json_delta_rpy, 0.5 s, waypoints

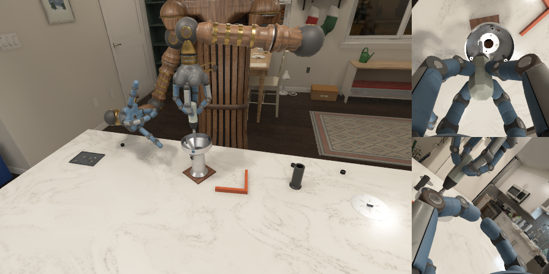R 620 -210 1030, 33 91 23, 94 -34 0, 8, tips 0 -14 163, 146 0 158, 0 14 163, -144 0 160. L 621 -28 1070, 2 -2 -100, 0 100 -2, 27, tips 0 23 177, 22 -1 177, -3 -24 177, -24 2 177. Base. Camera 1384 189 1434, -83 -18 -53, -19 98 -5

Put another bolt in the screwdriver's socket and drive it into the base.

{"right": {"position": {"x": -0.4, "y": 0.1, "z": -0.1}, "rotation": {"roll": 0.1, "pitch": 0.4, "yaw": 0.1}, "thumb": {"thumb_x": 0.0, "thumb_y": -0.1, "thumb_z": 0.0}, "index": {"index_x": 0.1, "index_y": 0.0, "index_z": -0.1}, "middle": {"middle_x": 0.0, "middle_y": -0.3, "middle_z": 0.0}, "ring": {"ring_x": -2.6, "ring_y": 0.0, "ring_z": -2.5}}, "left": {"position": {"x": 0.2, "y": -0.2, "z": -9.3}, "rotation": {"roll": 0.0, "pitch": -0.2, "yaw": 0.6}, "grip": 0.06, "thumb": {"thumb_x": 0.0, "thumb_y": -21.0, "thumb_z": -12.3}, "index": {"index_x": -28.1, "index_y": 0.8, "index_z": -17.1}, "middle": {"middle_x": 0.6, "middle_y": 31.5, "middle_z": -20.5}, "ring": {"ring_x": 31.9, "ring_y": -0.8, "ring_z": -20.0}}, "base": {"forward": -0.1, "left": -0.3, "turn_left": 0.0}}
